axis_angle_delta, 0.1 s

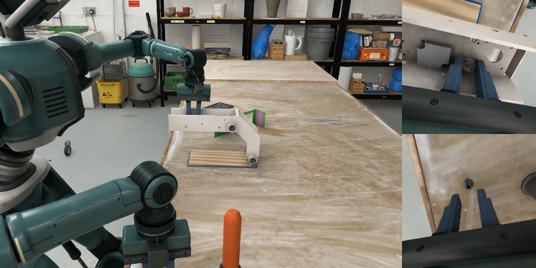R 407 -333 68, 0 0 -100, 97 24 0, 26. L 416 317 146, -3 2 -100, -100 -2 3, 19. Base. Camera 509 -793 560, -5 92 -39, 100 6 0

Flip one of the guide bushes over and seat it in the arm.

right position: 0.0 0.0 0.0
left position: 0.0 0.0 -0.1; rotation: -0.38 -0.92 0.02 1.7; gripper: 0.0
base: 0.0 0.0 0.0
